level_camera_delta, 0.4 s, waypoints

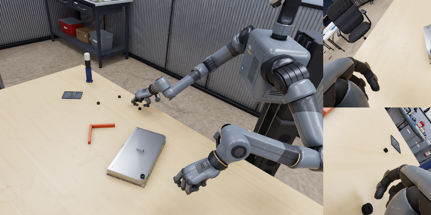R -52 822 1176, -4 98 21, -98 -8 16, 15, tips 17 24 107, 26 68 109, 6 44 75, -13 40 66. L 156 663 494, 0 100 1, 96 0 26, 15, tips 17 -25 107, 26 -68 109, 6 -44 75, -13 -41 66. Base. Camera 848, 5 57 82, 100 -9 0

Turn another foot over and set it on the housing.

R496508504553500504500t500500500i500500500m500500500r500500500 L500500500500500500500t500499500i500500500m500500500r500500499 B500500500
